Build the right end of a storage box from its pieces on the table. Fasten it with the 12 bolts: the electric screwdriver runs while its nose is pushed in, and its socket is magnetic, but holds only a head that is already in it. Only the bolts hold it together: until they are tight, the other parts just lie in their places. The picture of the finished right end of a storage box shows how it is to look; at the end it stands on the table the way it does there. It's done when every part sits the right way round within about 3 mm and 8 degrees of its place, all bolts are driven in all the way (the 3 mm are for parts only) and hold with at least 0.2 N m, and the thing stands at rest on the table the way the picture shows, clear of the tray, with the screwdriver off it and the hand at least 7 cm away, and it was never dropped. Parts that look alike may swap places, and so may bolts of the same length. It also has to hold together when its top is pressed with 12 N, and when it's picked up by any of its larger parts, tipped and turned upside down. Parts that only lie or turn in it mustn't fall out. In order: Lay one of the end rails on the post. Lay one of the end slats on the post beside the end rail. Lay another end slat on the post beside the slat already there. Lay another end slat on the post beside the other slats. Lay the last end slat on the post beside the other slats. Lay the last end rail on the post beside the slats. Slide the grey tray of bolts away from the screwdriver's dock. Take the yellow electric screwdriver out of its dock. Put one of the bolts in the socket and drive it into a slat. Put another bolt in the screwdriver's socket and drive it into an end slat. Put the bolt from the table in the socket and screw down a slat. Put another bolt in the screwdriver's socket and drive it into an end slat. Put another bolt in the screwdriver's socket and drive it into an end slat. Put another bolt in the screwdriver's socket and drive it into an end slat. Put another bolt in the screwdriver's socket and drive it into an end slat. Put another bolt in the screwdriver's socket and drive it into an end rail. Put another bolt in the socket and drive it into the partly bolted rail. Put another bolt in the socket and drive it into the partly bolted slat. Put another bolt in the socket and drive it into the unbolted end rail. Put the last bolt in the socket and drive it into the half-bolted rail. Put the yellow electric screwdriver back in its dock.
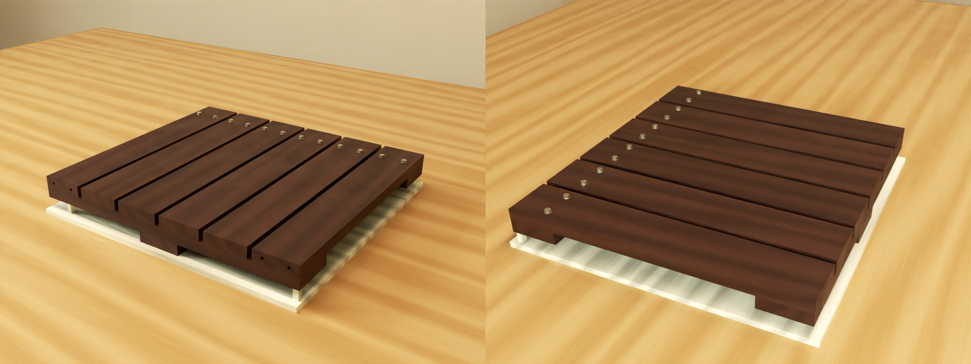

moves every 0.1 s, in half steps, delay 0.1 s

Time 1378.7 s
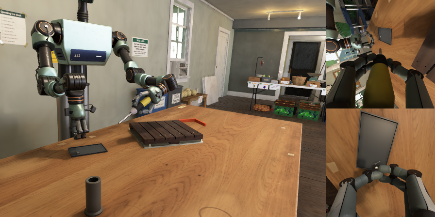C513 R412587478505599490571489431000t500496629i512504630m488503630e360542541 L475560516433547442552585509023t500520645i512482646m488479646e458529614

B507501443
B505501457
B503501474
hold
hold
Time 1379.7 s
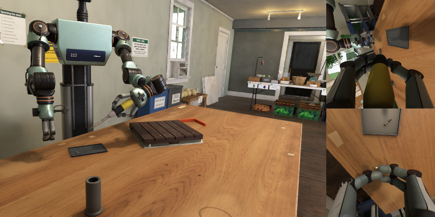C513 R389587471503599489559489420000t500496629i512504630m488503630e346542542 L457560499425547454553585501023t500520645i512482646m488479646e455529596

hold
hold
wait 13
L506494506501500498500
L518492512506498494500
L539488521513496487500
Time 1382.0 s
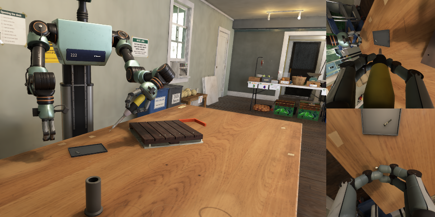C513 R389587471503599489559489420000t500496629i512504630m488503630e346542542 L475556507438569462567572521023t500521645i512482646m488479646e462525596

L589476543530488469500
L589478540527488470500
L586482540527486470500
L575490535523488472500
L556498528518490476500
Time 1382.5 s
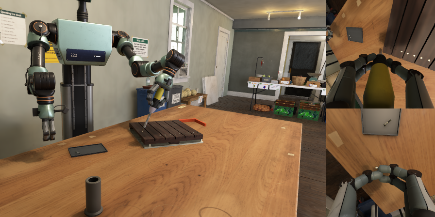C513 R389587471503599489559489420000t500496629i512504630m488503630e346542542 L499551518464591478579542545023t500520645i512482646m488479646e469517594

L528512516512494486500
L507516507504498493500
L499512502
L497506501
hold
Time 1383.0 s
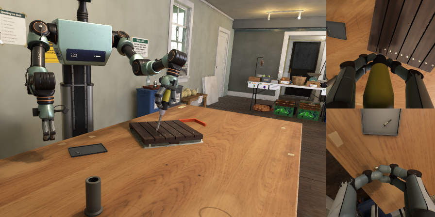C513 R389587471503599489559489420000t500496629i512504630m488503630e346542542 L507554521476596485580528552023t500520645i512482646m488479646e470515594

hold
hold
hold
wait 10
Li500514495
hold
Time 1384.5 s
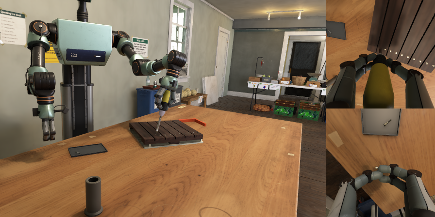C513 R389587471503599489559489420000t500496629i512504630m488503630e346542542 L507555521476596485580528552023t500520645i512482646m488479646e470515594

hold
hold
hold
hold
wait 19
L497498505500496500500
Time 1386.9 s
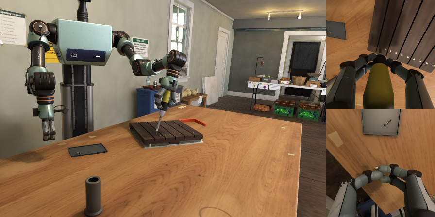C513 R389587471503599489559489420000t500496629i512504630m488503630e346542542 L507555521476596485580528552023t500520645i512482646m488479646e470515594

L494500508499490502500
L493502507498492503500
L497502505497496501500
L498500503
L498500503
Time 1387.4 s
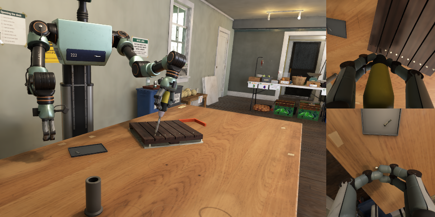C513 R389587471503599489559489420000t500496629i512504630m488503630e346542542 L506556522476595482577530556023t500520645i512482646m488479646e469518595

hold
L501498506
L503498507
L503498507
L501498506
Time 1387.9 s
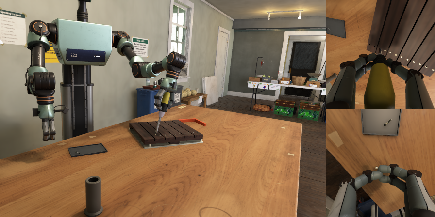C513 R389587471503599489559489420000t500496629i512504630m488503630e346542542 L507557523476595482577530556023t500520645i512483646m488479646e469518596

L499496504502500497500
L496494499506500494500
L488494492508500491500
L482494488509500487500
L478492486510500485500
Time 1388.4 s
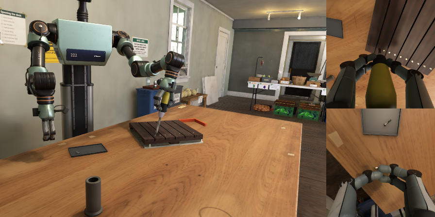C513 R389587471503599489559489420000t500496629i512504630m488503630e346542542 L505556521481597487579523557023t500520645i512483646m488479646e467517593

L476492486512500486500
L476494486512500486500
L478496486510500485500
L482496488509500487500
L486494493506500492500
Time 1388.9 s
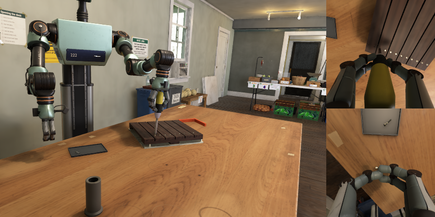C513 R389587471503599489559489420000t500496629i512504630m488503630e346542542 L500556517494600497581507559023t500520645i512483646m488479646e460514587

L491494496503500495500
hold
hold
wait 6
Lt500482493i500511496m500515495
L498496503503500499500t500486495i500508498m500511497
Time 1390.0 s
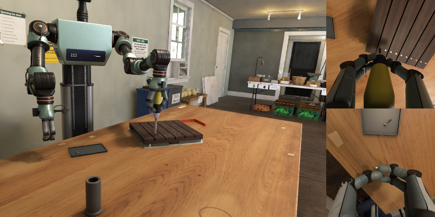C513 R389587471503599489559489420000t500496629i512504630m488503630e346542542 L499556516496600499581504559023t500520645i512483646m488479646e459514586

L499498502506500499500t500489496i500505498m500509497
L499498502t500491497i500504499m500507498
L498498503t500493498i500503499m500506498
L499500504t500494498i500503499
Lt500495498i500502499m500506498
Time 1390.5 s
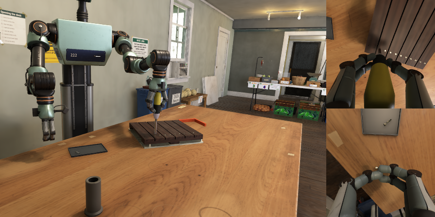C513 R389587471503599489559489420000t500496629i512504630m488503630e346542542 L499556516496600501581502559024t500521645i512481647m488477646e459512585

L499498504m500505499
Lt500495499
Li500502500
L498498503t500497499i500501500m500503499
L498500503t500499500m500501500
Lt500501500i500499500m500499500
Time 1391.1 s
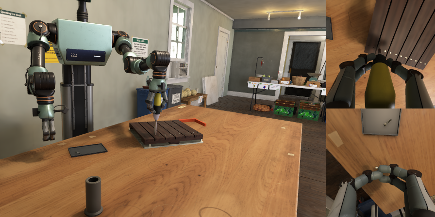C513 R389587471503599489559489420000t500496629i512504630m488503630e346542542 L499557516496600501581502559026t500522646i512481647m488477646e459512585

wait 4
Lt500499499i500501499
Lm500501499
hold
hold
Lm500501500
hold
Lt500501499i500498500m500499500
Lt500502499i500497500m500498500
L499498502t500502500
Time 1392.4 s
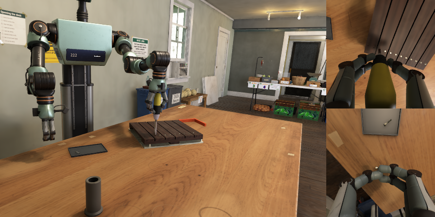C513 R389587471503599489559489420000t500496629i512504630m488503630e346542542 L499557516496600501581502559028t500523645i512480646m488476646e459512585

L500498500496500499500
L501498498492500497500t500501501i500498500m500501500
L500498500494500498500
L499498502
hold
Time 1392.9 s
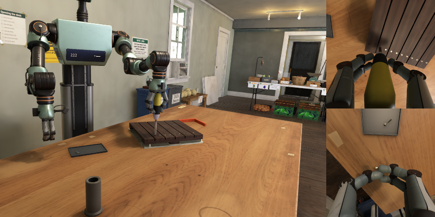C513 R389587471503599489559489420000t500496629i512504630m488503630e346542542 L499557515497600498581504559032t500525645i512477646m488475646e458514586

Lt500499500i500501500m500500501
Lt500495500i500504500m500503501
hold
Lt500495500i500504500m500505500
Lt500501500i500499500m500505500
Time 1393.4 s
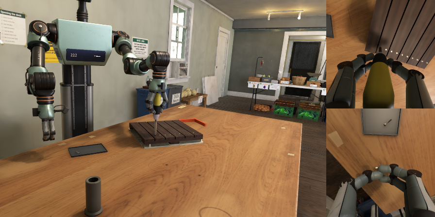C513 R389587471503599489559489420000t500496629i512504630m488503630e346542542 L499557515497600497581504559028t500522646i512478646m488477647e458514586

Lt500498499i500501499m500502499
Lt500489496i500508497m500507497
Lt500479492i500514495m500513495
Lt500476490i500517495m500517494
Lt500478491
Li500517495
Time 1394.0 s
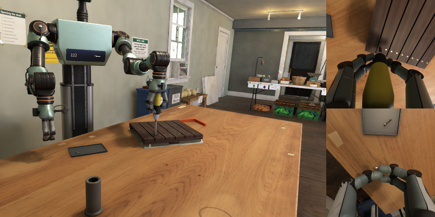C513 R389587471503599489559489420000t500496629i512504630m488503630e346542542 L499557515497600498581504559024t500520645i512479646m488479646e458514586

hold
L498502503
L499508504
L499512504
L501514503
hold
L499512504
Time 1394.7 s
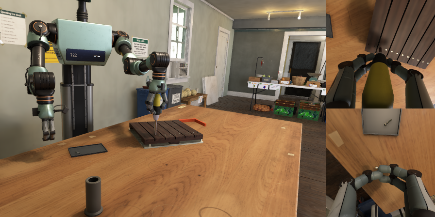C513 R389587471503599489559489420000t500496629i512504630m488503630e346542542 L499558515497600497581504559024t500520645i512479646m488479646e458514586

L499514504
L499516504i500517494
hold
L499516504
L499518504
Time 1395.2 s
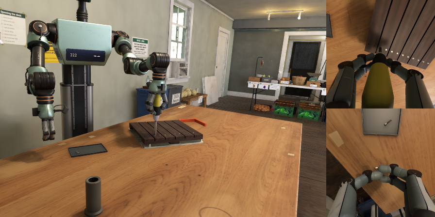C513 R389587471503599489559489420000t500496629i512504630m488503630e346542542 L499559515497600497581504559023t500520645i512480646m488479646e458514586

hold
hold
L498518503
hold
L498518506
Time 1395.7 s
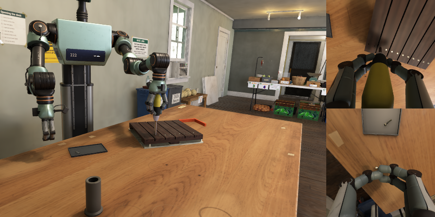C513 R389587471503599489559489420000t500496629i512504630m488503630e346542542 L499559515497600497581504559023t500520645i512480646m488479646e458514586

L498518506
hold
L499518504
hold
L499520504
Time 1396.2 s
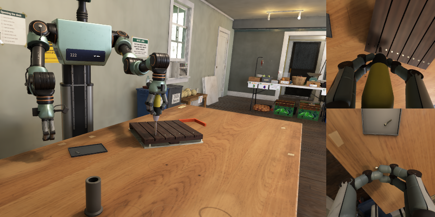C513 R389587471503599489559489420000t500496629i512504630m488503630e346542541 L499559515497600497581504559023t500520645i512480646m488479646e458514586

hold
L498518506
hold
hold
L498518503
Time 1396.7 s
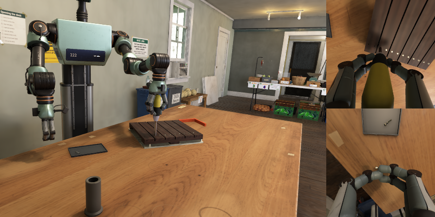C513 R389587471503599489559489420000t500496629i512504630m488503630e346542541 L499560515497600497581504559023t500520645i512480646m488479646e458514586

hold
L498520506
hold
hold
hold
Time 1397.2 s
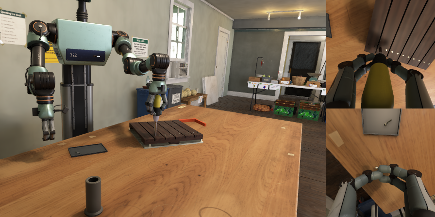C513 R389587471503599489559489420000t500496629i512504630m488503630e346542541 L499560515497600497581504559023t500520645i512480646m488479646e458514586

hold
hold
hold
L499520504
hold
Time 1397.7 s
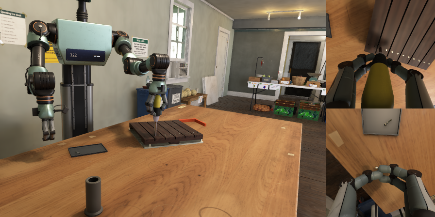C513 R389587471503599489559489420000t500496629i512504630m488503630e346542541 L499560515497600497581504559023t500520645i512480646m488479646e458514586

hold
hold
hold
hold
hold
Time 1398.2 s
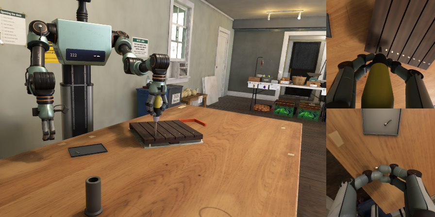C513 R389587471503599489559489420000t500496629i512504630m488503630e346542541 L499560515497600497581504559023t500520645i512480646m488479646e459514586

L498518506
hold
L498518506
hold
L498520503
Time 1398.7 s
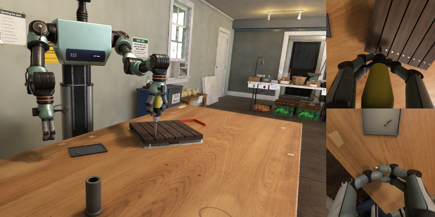C513 R389587471503599489559489420000t500496629i512504630m488503630e346542541 L499560515497600497581504559023t500520645i512480646m488480646e458514586

hold
Lm500516495
L498518506i500516495
hold
Lm500516494
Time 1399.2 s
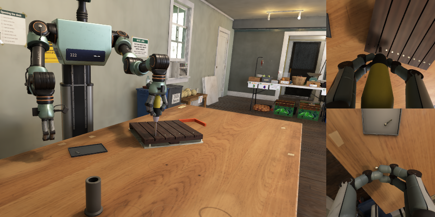C513 R389587471503599489559489420000t500496629i512504630m488503630e346542541 L499560515497600497581504559023t500520645i512480646m488480646e458514586

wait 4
L498516506
L498512506502502501500
L498508506
L498502506502504501500
L498498506
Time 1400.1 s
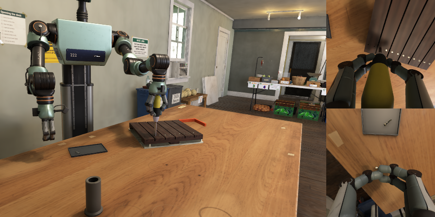C513 R389587471503599489559489420000t500496629i512504630m488503630e346542542 L499560515497600497582504557023t500520645i512480646m488479646e458514586

L498494506
L497494505
L498492503502502501500
L501480503
L503468499
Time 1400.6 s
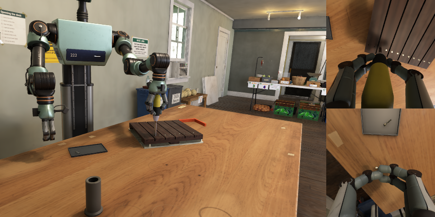C513 R389587471503599489559489420000t500496629i512504630m488503630e346542542 L499559515496600498583504556024t500520645i512480646m488479646e458514586

L505460496
L502466497
L503474499
hold
hold
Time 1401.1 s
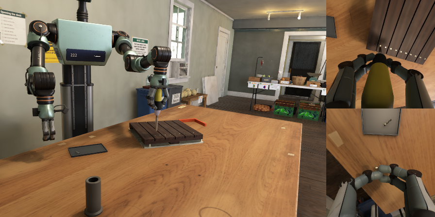C513 R389587471503599489559489420000t500496629i512504630m488503630e346542542 L500552514496600498583504556024t500520645i512480646m488479646e460510584

hold
hold
hold
hold
hold
L498496503
hold
hold
L498496503
hold
hold
hold
hold
hold
Li500517494
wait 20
Lm500516495
hold
hold
hold
hold
hold
hold
hold
hold
hold
hold
hold
hold
hold
hold
hold
L492492502496500502500
L482486498492502509500
R506494506503508492500 L465480491486504522500
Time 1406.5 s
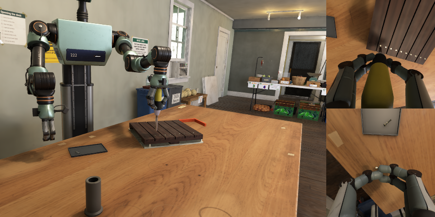C513 R389587471503599489559489420000t500496629i512504630m488503630e346542542 L499552514495600497583506556024t500520645i512480646m488479646e459511585

R518490509507516483500 L443472484478506533500
R536486514514530471500 L427474480471508541500
R553482521523546458500 L419482477465508546500
R562484522532556452500 L422496480465508546500
R564490523538558451500 L428508478466508544500
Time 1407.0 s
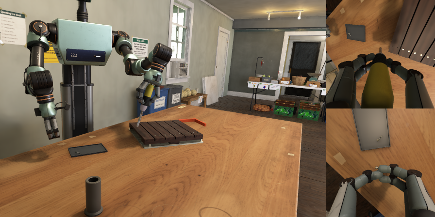C513 R399584474526597498533489406000t500496629i512504630m488503630e342542540 L482548508462589475577545545023t500520645i512480646m488479646e459519590

R559500523542558456500i500496498 L432524479466506540500
R560508525546558456500t500505497 L430542480467506538500
R560516525549558458500 L430554482467506538500
R558520524553556461500t500504497 L436560484468504537500
R551516524544546469500i500497498 L451552487474502528500
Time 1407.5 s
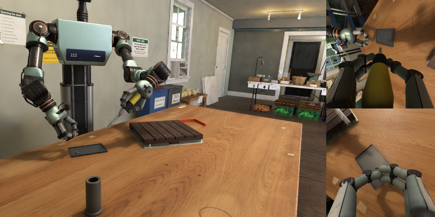C513 R415585480560579509487521403000t500496629i512503630m488503630e339544542 L466557502435563457559577524023t500520645i512480646m488479646e457527595

R542506523530530479500 L465538491482502519500
R532496521517516489500 L479518496489500509500
R521490516506506494500 L492506502
R511492512
L499496504500500500500t500479491
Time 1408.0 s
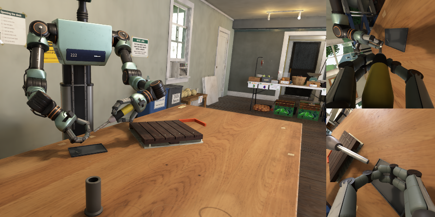C513 R427586485575565511470548418000t500496629i512503630m488503630e340546547 L458566499426546450546588512023t500520645i512480646m488479646e455530597

hold
hold
hold
hold
hold
hold
hold
hold
hold
hold
hold
hold
hold
hold
hold
hold
hold
hold
hold
hold
hold
hold
hold
Lm500517494
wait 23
Li500517493
hold
hold
hold
hold
R501494503501500503500
R502492504501500506500
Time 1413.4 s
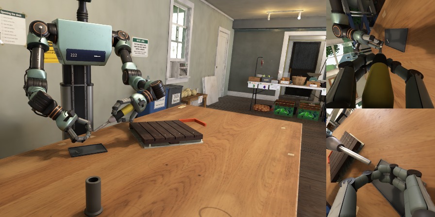C513 R427586485575566511470548417000t500496629i512503630m488503630e340546547 L458566499426546450546588512023t500520645i512480646m488480646e455530597

R505488503502498508500
R507488504502496511500
R508488503503496509500
R505490503503498507500
R502492504
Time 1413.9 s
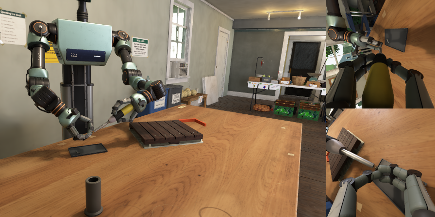C513 R428584485569571514468547418000t500496629i512503630m488503630e345545545 L458566499426546450546588512023t500520645i512480646m488480646e455530597

R502494504
R502496504
hold
hold
R499498504
hold
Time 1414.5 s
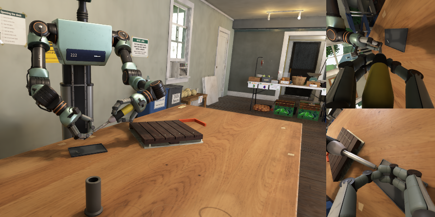C513 R429583485569571514468547418000t500496629i512503630m488503630e345545545 L458566499426546450546588512023t500520645i512480646m488480646e455530597

hold
R501498503
R501500503500498500500
R501498503499496504500
R499496502497496508500
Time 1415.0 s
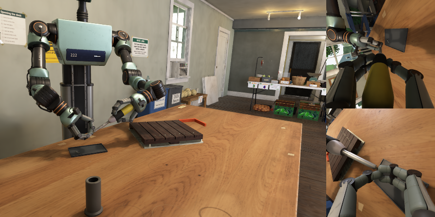C513 R429584486568572515468547418000t500496629i512503630m488503630e346544545 L458566499426546450546588512023t500520645i512480646m488480646e455530597

R501496503488502507500
R501496503480506508500
R498494503487496516500
R499492502496488521500 Lt500480492
R500494500491494518500
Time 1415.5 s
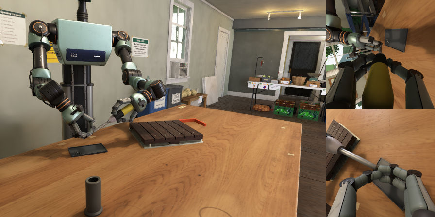C513 R429583486560579509466536413000t500496629i512503630m488503630e348545547 L458566500426546450546588512023t500520645i512480646m488480646e455530597

R499496502482504509500
R498494503487502506500 Lt500479491i500516494
R498492503497498505500i500496498
Ri500497498
R499498502501500503500
